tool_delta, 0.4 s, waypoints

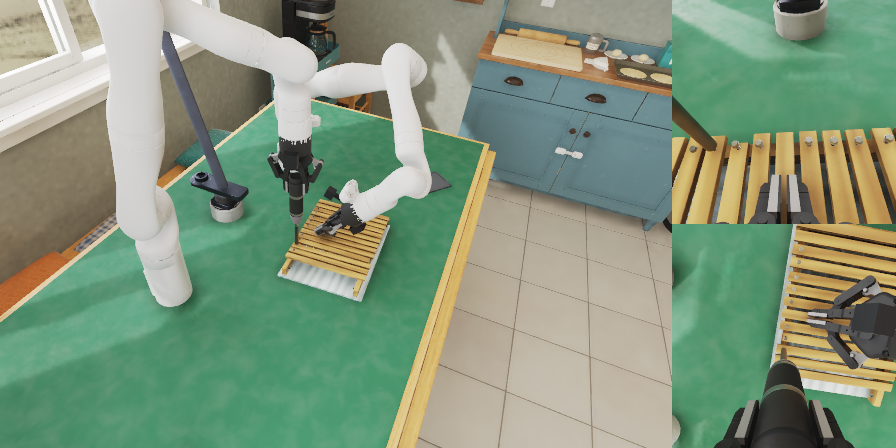R -66 631 829, 0 100 -1, 99 -1 -17, 36. L 6 817 870, -69 70 17, 33 10 94, 4. Camera 889, 4 67 74, 100 -5 0

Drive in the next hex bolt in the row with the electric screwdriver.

R500500506500500500490 L496501504500499500503
